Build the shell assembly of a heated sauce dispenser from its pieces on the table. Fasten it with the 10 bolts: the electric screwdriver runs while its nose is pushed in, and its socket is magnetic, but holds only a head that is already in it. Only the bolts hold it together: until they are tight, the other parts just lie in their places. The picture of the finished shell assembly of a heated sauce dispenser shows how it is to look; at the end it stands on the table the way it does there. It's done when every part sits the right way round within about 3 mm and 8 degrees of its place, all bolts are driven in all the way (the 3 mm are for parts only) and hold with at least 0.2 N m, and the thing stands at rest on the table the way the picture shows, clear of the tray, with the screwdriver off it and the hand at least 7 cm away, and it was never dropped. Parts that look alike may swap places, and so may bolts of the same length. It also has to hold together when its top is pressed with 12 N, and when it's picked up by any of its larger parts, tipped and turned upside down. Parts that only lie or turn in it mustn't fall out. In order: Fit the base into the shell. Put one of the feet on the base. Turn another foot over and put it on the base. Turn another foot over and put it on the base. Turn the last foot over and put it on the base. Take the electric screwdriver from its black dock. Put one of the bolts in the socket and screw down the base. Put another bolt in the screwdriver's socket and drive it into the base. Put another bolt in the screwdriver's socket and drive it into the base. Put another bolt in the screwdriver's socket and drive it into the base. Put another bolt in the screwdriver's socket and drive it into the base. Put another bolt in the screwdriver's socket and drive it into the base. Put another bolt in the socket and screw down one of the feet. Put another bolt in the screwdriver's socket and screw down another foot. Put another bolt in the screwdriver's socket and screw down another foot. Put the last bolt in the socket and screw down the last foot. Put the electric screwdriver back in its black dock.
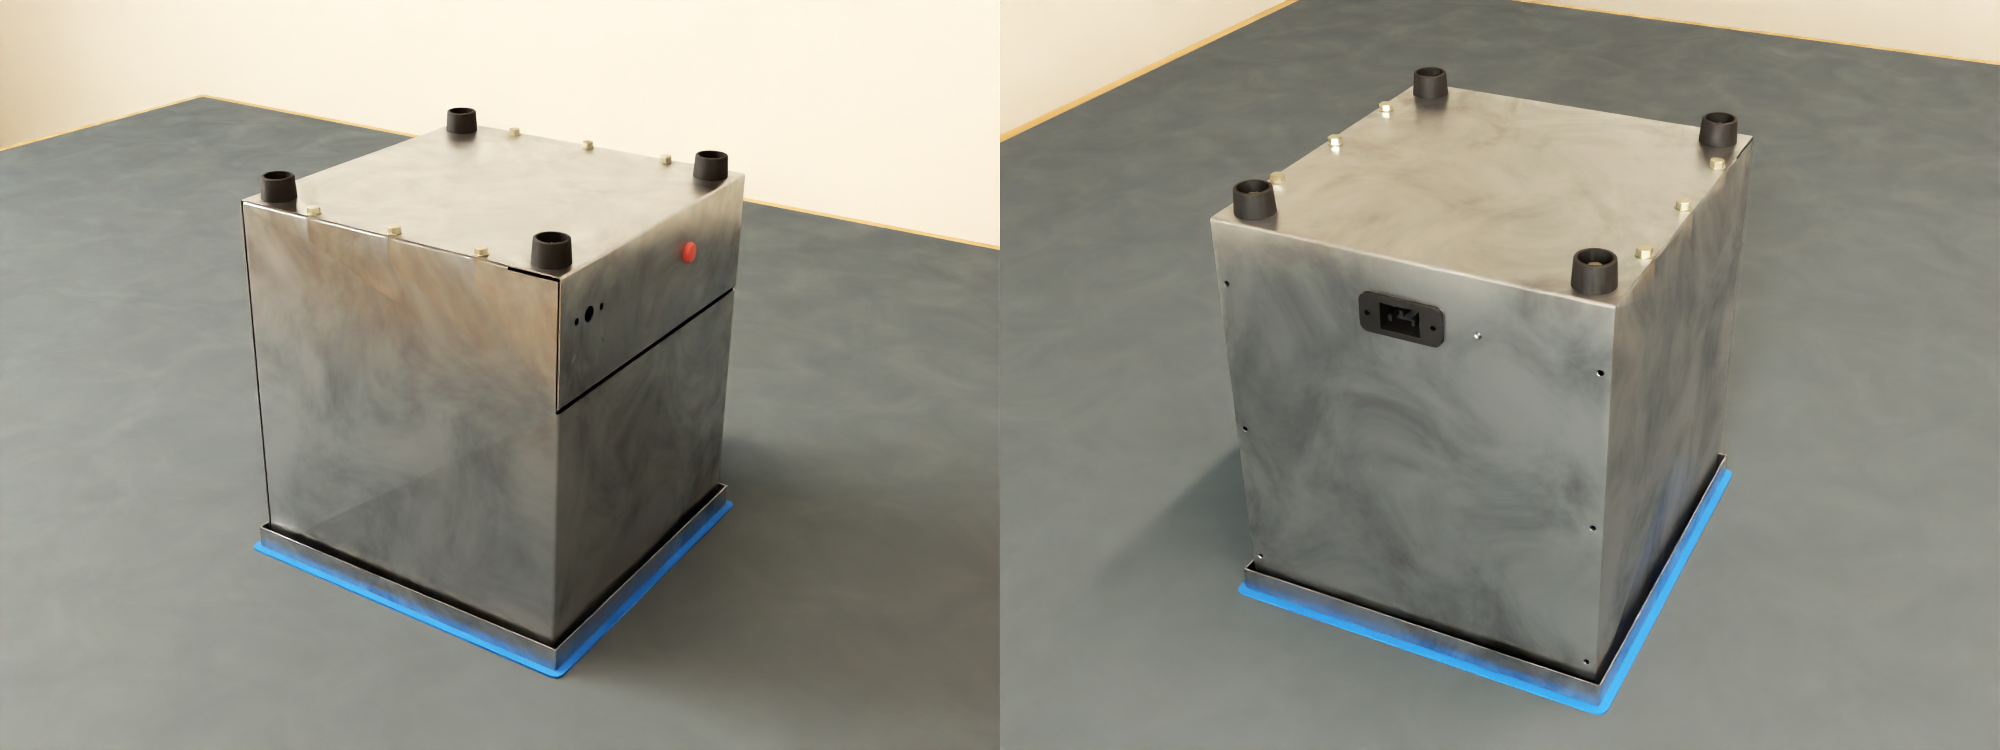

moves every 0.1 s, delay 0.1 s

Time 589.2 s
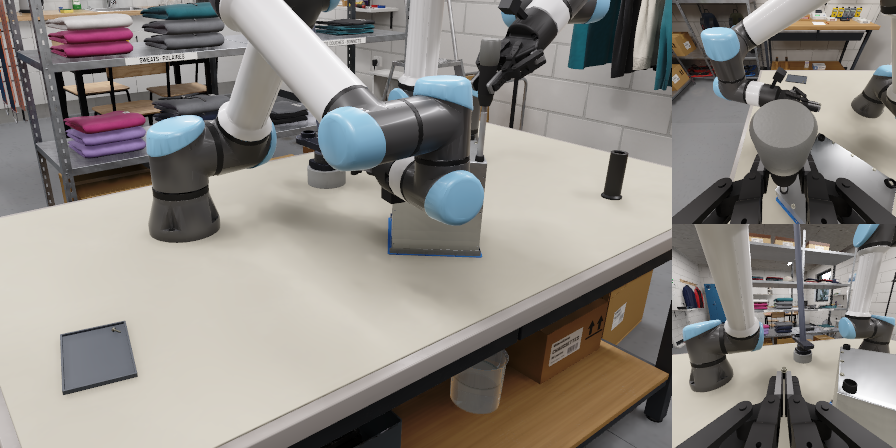C523 R514577506463506593593501537002 L566549516434557452441500581029

hold
hold
hold
L500504500
hold
L500504500
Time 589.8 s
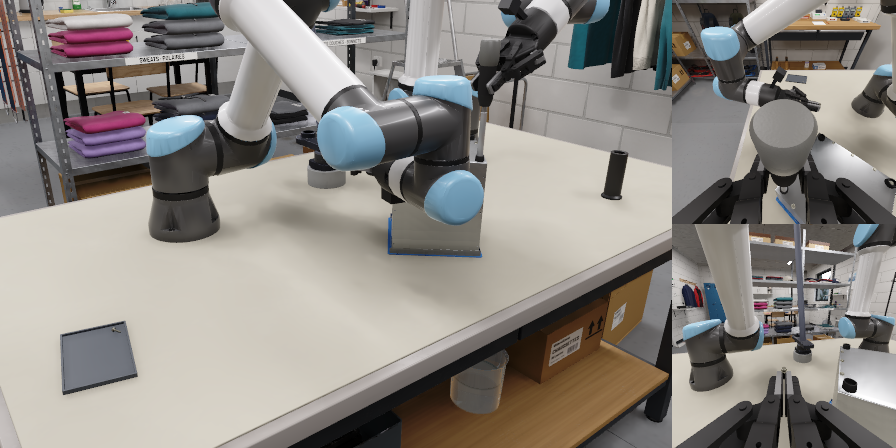C523 R514577506463506593593500537002 L566549516434557451441500581029

L500504499
L501504500
L501504500
hold
L500504500
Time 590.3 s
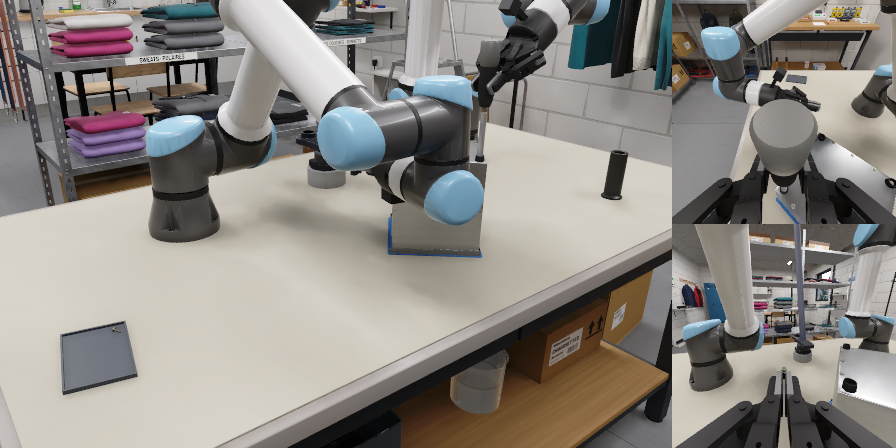C523 R514577506463506593593500537002 L566549516433557451441500581029

hold
hold
L499504500
hold
hold
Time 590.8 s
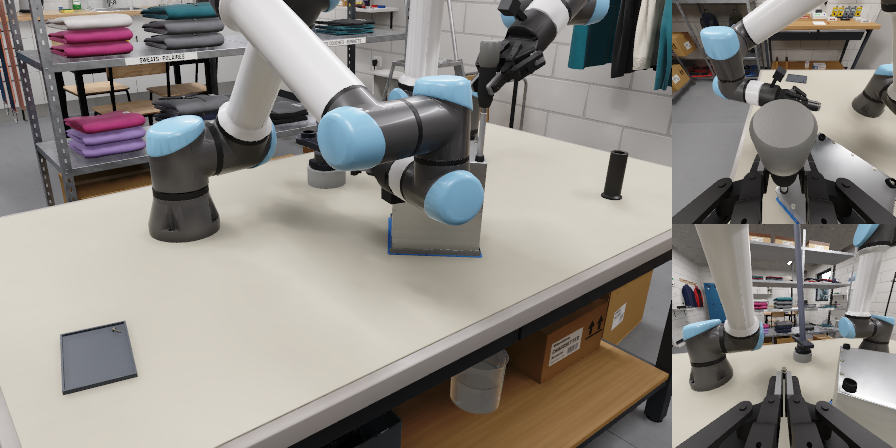C523 R514577506463506593593500537002 L566549516434557451441501581029

L500504500
hold
hold
L500504500
hold
